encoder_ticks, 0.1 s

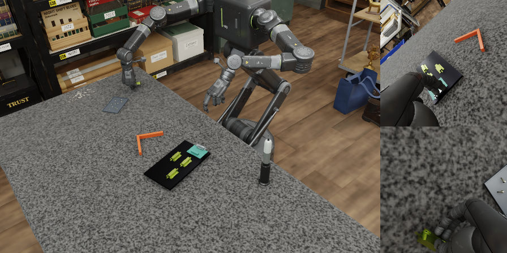R joints 86 25 -121 42 110 -68 -36, 550 -328 26, -43 -52 -74, 47 57 -67, 4, tips 16 38 123, 24 57 125, 6 57 124, -10 43 56, -22 41 51. L joints 62 71 -63 115 55 -65 46, 478 331 171, -1 0 -100, -100 1 1, 87, tips 15 4 124, 24 -98 126, 6 -98 125, -10 -41 66, -21 -40 59. Torso joints 293. Base. Camera 1393 1421 1155, -45 -65 -61, -79 61 -5
3029,2329,666,2526,3298,1277,1640,4,16,38,123,24,57,125,6,57,124,-10,43,56,-22,41,51,2754,2861,1334,3352,2679,1313,2568,87,15,4,124,24,-98,126,6,-98,125,-10,-41,66,-21,-40,59,293,0,0,2048

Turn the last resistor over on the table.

3031,2319,671,2516,3299,1269,1639,18,15,30,123,24,63,125,6,63,125,-10,42,60,-22,40,54,2754,2861,1334,3352,2679,1313,2568,87,15,4,124,24,-98,126,6,-98,125,-10,-41,66,-21,-40,60,293,0,0,2048
